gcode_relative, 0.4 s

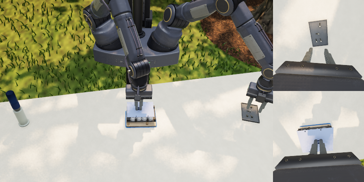R 468 31 81, 1 0 -100, 7 -100 0, 7. L 447 551 85, 0 1 -100, 39 92 1, 40. Base. Camera 1233 56 920, -72 -3 -69, -5 100 0

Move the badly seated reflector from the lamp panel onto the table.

T1 G91 G1 X0.6 Y-16.0 Z39.5 A0.0 B0.0 C0.0 S0.0
